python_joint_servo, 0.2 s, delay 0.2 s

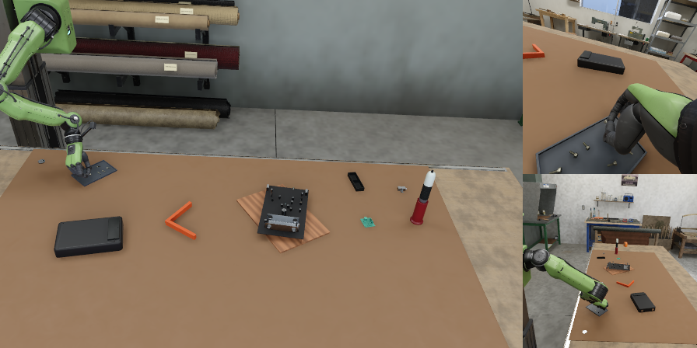R joints -45 62 115 -74 149, 267 -513 780, 35 -10 -93, -13 -99 5, 0, tips 18 38 106, 19 51 108, 7 45 63, -10 43 56. Torso joints 701. Base. Camera 837 -2035 1953, 5 80 -60, 100 -3 4
arm.servo_j([-0.791, 1.086, 2.004, -1.296, 2.593])
arm.gripper.move(0.000)
arm.move_thumb(0.018, 0.038, 0.106)
arm.move_index(0.019, 0.051, 0.108)
arm.move_middle(0.007, 0.045, 0.063)
arm.move_ring(-0.010, 0.043, 0.056)
torso.move(0.701)
base.move(0.000, 0.000, 0.000)

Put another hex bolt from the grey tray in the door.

arm.servo_j([-0.866, 1.189, 2.064, -1.326, 2.708])
arm.move_thumb(0.018, 0.044, 0.103)
arm.move_index(0.020, 0.045, 0.104)
arm.move_ring(-0.010, 0.042, 0.056)
